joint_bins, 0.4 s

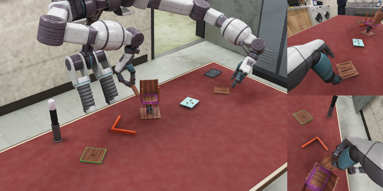R joints 123 38 -113 130 -86 85 34, 483 -93 208, 22 31 -93, -52 -77 -38, 0, tips 22 48 153, 33 69 154, 8 68 154. L joints 83 60 -78 53 134 -77 -61, 681 530 76, -38 -32 -87, -65 76 1, 55, tips 21 -6 153, 21 -110 155, 8 -54 93. Torso joints 486. Base. Camera 1909 -1136 1180, -67 53 -51, 63 78 -2

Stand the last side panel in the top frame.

128 124 129 125 129 130 126 0 128 128 128 128 128 128 128 128 128 128 128 128 129 128 128 128 119 128 128 128 128 128 128 128 128 128 128 128 128 128
